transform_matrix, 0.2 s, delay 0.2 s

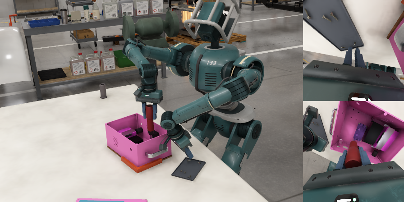R 467 7 189, 2 1 -100, 51 -86 0, 34. L 398 181 35, -43 14 -89, -31 -95 0, 10. Base. Camera 1348 1114 833, -58 -72 -38, -76 64 -5
right matrix: 0.862 0.506 0.015 0.467 0.506 -0.862 0.009 0.007 0.018 0.000 -1.000 0.189; gripper: 0.034
left matrix: 0.849 -0.306 -0.431 0.398 -0.272 -0.952 0.140 0.181 -0.453 -0.002 -0.892 0.035; gripper: 0.010
base: 0.000 0.000 0.000

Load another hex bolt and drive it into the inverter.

right matrix: 0.865 0.502 0.011 0.467 0.502 -0.865 0.010 0.007 0.015 -0.003 -1.000 0.185; gripper: 0.000
left matrix: 0.849 -0.305 -0.431 0.398 -0.272 -0.952 0.140 0.180 -0.453 -0.001 -0.891 0.035
